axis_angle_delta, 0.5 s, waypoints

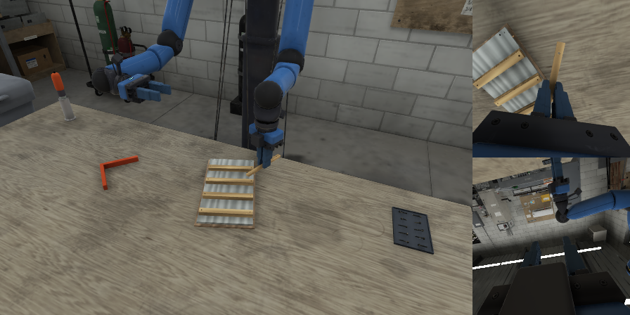R 568 -51 301, 0 100 0, -100 0 1, 42. L 512 262 109, 0 1 -100, 36 93 1, 10. Base. Camera 1240 503 665, -74 -34 -58, -42 91 1

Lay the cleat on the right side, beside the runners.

right position: 0.1 -0.1 0.0; rotation: 0.64 -0.77 0.07 0.1
left position: -6.5 -9.7 -3.0; rotation: -0.02 0.01 -1.00 32.8; gripper: 0.0
base: 0.0 0.0 0.0
